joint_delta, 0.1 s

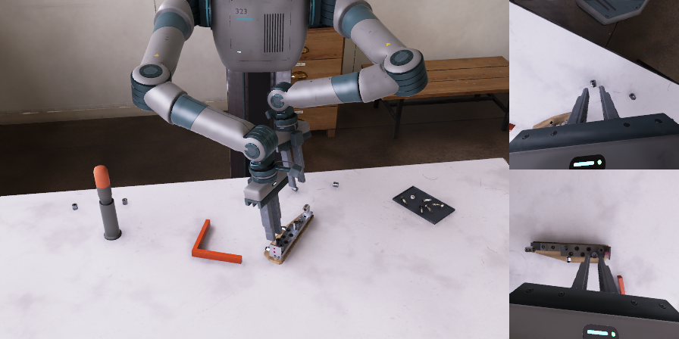R joints 82 11 -95 70 -96 72 5, 714 23 61, 9 14 -99, 83 -56 0, 20. L joints 87 21 -113 128 -116 87 -30, 460 101 41, 21 18 -96, -63 78 0, 26. Torso joints 678. Base. Camera 1829 -33 1032, -82 1 -57, 1 100 -1

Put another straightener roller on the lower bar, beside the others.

R535539499556531561473500 L481464478505460530538500 B500500500
